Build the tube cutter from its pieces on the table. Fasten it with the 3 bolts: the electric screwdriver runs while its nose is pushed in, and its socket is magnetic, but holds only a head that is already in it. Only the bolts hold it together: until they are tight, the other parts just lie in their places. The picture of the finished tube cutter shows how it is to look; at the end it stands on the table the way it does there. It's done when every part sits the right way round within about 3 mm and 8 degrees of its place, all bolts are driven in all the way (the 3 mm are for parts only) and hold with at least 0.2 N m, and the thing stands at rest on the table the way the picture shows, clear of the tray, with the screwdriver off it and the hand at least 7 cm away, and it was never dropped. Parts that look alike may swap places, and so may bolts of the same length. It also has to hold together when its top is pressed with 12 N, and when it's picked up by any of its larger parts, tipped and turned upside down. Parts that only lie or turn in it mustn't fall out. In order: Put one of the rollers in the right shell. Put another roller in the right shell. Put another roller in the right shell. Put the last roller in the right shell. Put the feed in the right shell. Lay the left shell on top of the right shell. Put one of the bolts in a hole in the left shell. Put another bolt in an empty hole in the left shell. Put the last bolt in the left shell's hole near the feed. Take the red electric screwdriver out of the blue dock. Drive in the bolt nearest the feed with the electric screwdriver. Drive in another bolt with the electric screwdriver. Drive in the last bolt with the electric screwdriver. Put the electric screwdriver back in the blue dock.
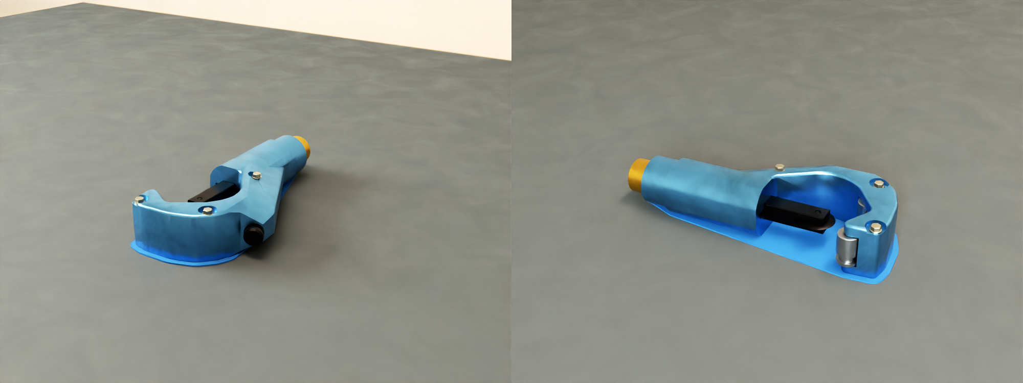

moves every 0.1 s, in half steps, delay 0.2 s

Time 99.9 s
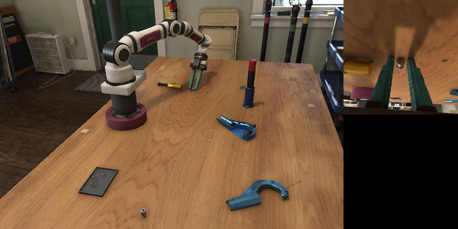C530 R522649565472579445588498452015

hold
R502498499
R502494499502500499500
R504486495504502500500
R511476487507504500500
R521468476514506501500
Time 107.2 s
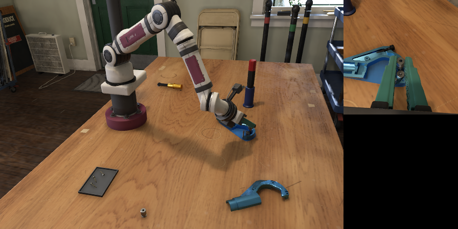C530 R567637456565562543555500417013

R500506500
R500508500
R501508502
R501508502
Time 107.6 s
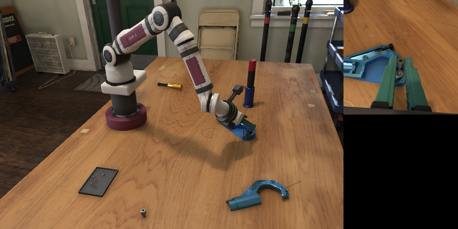C530 R567639456565563543555499417013

R500510500
R500510500
R500510500
R501510502
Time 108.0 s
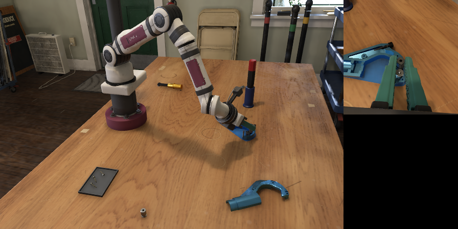C530 R567640456565562543555499417013

R501510502
R501510502
hold
hold
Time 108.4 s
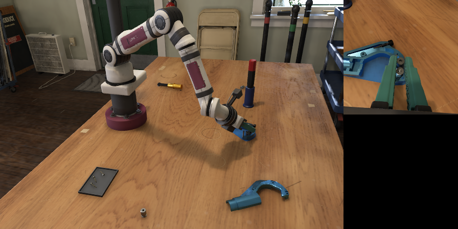C530 R567642456565563543555499417013

hold
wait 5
R501500502500500500515
R501500502500500500505
hold
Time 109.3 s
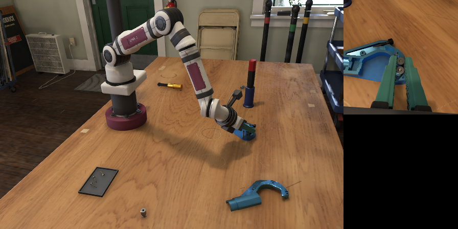C530 R567643456565563543555499417013

hold
hold
hold
hold
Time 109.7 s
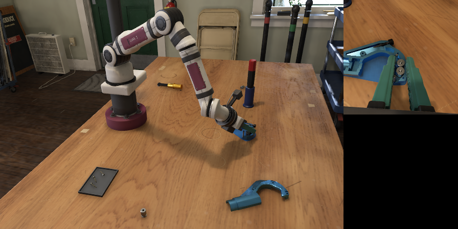C530 R567643456565563543555499417018

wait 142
R500496500
R498490501
R496482509
R492470521499500503500
R487458538496498505500
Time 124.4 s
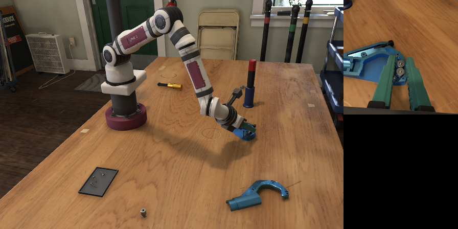C530 R567641457565563543555499417018

R484448551495498508500
R480444565496498509500
R478442576494498510505
R479446582493498511500
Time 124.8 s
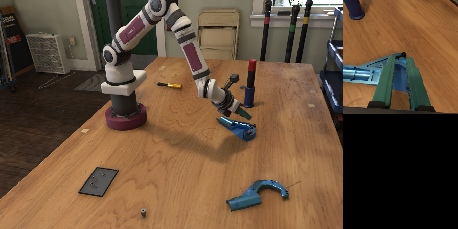C530 R564631466562567540555499417018

R484452586494498513500
R491462591492496514500
R495470594490496515500
R502478594490498515500
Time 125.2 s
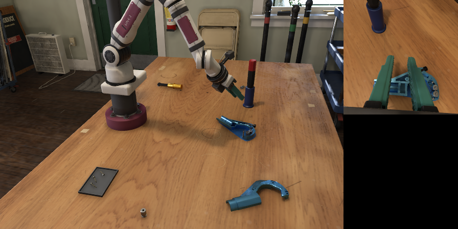C530 R560620483556574536556498417023

R507488594491498517500
R510496592491498517500
R514500587492498514504
R518506585491498512500
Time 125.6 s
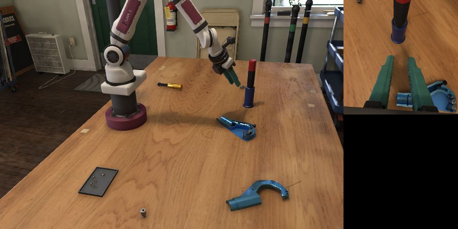C530 R561616504547583530557498418023

R522512585492498514500
R526516587492498514500
R530524589491498512500
R534532589493498511500
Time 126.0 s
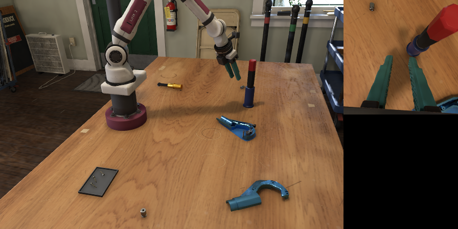C530 R565618522537590524558498418027

R538538587493498511500
R540546583494498510500
R541552578494500510500
R541554573495500508500
